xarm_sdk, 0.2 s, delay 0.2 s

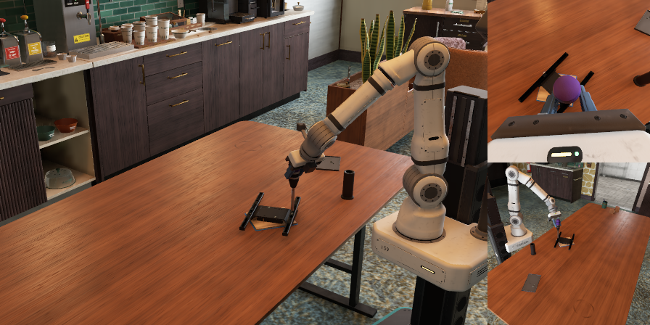R 296 -337 179, -10 -61 -79, -99 17 0, 37. Base. Camera 1498 866 930, -59 -71 -39, -77 64 0
arm.set_servo_cartesian([296.3, -337.5, 179.5, 179.8, -37.9, -99.5])
arm.set_gripper_position(283)
base.move(0.0, 0.0, 0.0)

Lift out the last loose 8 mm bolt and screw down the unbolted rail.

arm.set_servo_cartesian([296.6, -337.5, 178.0, 179.9, -38.0, -99.4])
arm.set_gripper_position(207)
base.move(-0.1, 0.0, 0.0)
